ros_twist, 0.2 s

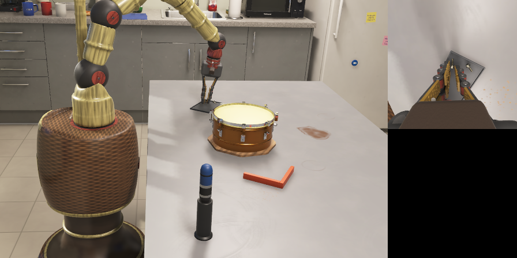R 509 330 25, -13 6 -99, 99 -9 -13, 12. Base. Camera 264 -1623 694, 9 92 -39, 100 -8 3

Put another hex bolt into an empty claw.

twist: {linear: {x: -0.002, y: -0.004, z: 0.018}, angular: {x: -0.01, y: 0.01, z: 0.00}}
gripper: {position: 0.006}
cmd_vel: {linear: {x: 0.000, y: 0.000}, angular: {z: 0.00}}
